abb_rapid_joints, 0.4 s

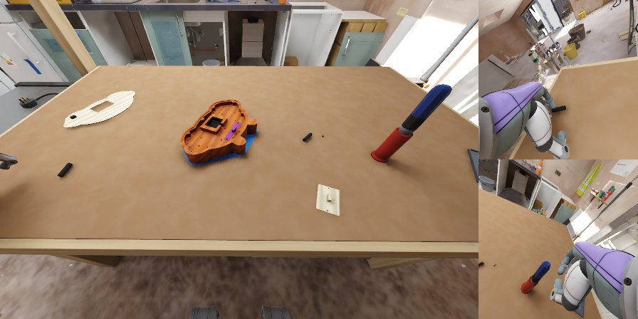R joints 118 75 -39 109 67 -110 49, 479 -420 1032, 0 0 -100, 87 -50 0, 3, tips 18 34 106, 18 60 108, 7 44 74, -10 40 66. L joints 111 74 -74 72 57 -115 129, 429 605 807, 0 0 -100, 73 -68 0, 33, tips 15 -14 109, 16 -80 110, 6 -44 74, -10 -40 66. Torso joints 259. Base. Head 0 50. Camera 206 0 1137, 64 0 -76, 0 -100 0
T_ROB_R: MoveAbsJ [117.6,75.5,-38.9,109.3,67.5,-110.2,48.7], vmax, fine, tool0;
T_ROB_R: g_MoveTo 3.1;
T_ROB_R: Set_thumb [17.5,33.6,106.3];
T_ROB_R: Set_index [18.3,60.0,107.8];
T_ROB_R: Set_middle [6.7,43.5,73.7];
T_ROB_R: Set_ring [-9.8,40.1,65.8];
T_ROB_L: MoveAbsJ [111.0,73.6,-73.9,72.3,57.4,-115.0,129.1], vmax, fine, tool0;
T_ROB_L: g_MoveTo 32.6;
T_ROB_L: Set_thumb [15.3,-14.0,108.6];
T_ROB_L: Set_index [15.6,-79.5,109.9];
T_ROB_L: Set_middle [5.9,-43.6,74.3];
T_ROB_L: Set_ring [-9.6,-40.1,65.9];
Set_torso [259.5];
Set_base [0.0,0.0,0.0];
Set_head [0.0,49.9];

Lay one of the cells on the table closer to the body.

T_ROB_R: MoveAbsJ [117.0,75.9,-39.3,109.6,67.6,-109.4,49.0], vmax, fine, tool0;
T_ROB_R: g_MoveTo 3.4;
T_ROB_R: Set_thumb [17.5,34.2,106.3];
T_ROB_R: Set_index [18.2,60.1,107.7];
T_ROB_R: Set_middle [6.6,43.5,73.8];
T_ROB_R: Set_ring [-9.8,40.1,65.9];
T_ROB_L: MoveAbsJ [131.4,65.9,-103.2,64.7,76.7,-115.0,147.8], vmax, fine, tool0;
T_ROB_L: Set_thumb [14.8,-13.6,108.6];
T_ROB_L: Set_index [15.6,-79.7,109.9];
T_ROB_L: Set_middle [5.7,-43.7,73.8];
T_ROB_L: Set_ring [-9.6,-40.1,66.0];
Set_torso [263.0];
